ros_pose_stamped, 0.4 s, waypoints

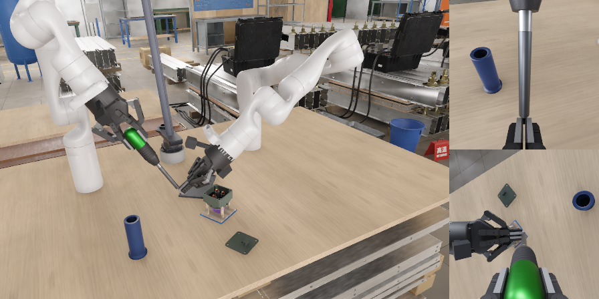R 409 -205 291, 14 47 -87, -23 -84 -49, 32. L 441 -93 134, -19 -73 -66, -97 25 0, 2. Camera 1184 -330 605, -82 39 -43, 45 89 -3
right_pose: {position: {x: 0.4085, y: -0.2051, z: 0.2907}, orientation: {x: -0.958, y: 0.128, z: -0.040, w: 0.252}}
right_gripper: {position: 0.0322}
left_pose: {position: {x: 0.4405, y: -0.0928, z: 0.1344}, orientation: {x: 0.557, y: -0.720, z: 0.255, w: 0.327}}
left_gripper: {position: 0.0017}

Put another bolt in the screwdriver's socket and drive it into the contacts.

right_pose: {position: {x: 0.4086, y: -0.2045, z: 0.2918}, orientation: {x: -0.959, y: 0.127, z: -0.040, w: 0.251}}
right_gripper: {position: 0.0004}
left_pose: {position: {x: 0.4405, y: -0.0930, z: 0.1346}, orientation: {x: 0.557, y: -0.720, z: 0.255, w: 0.327}}
left_gripper: {position: 0.0110}
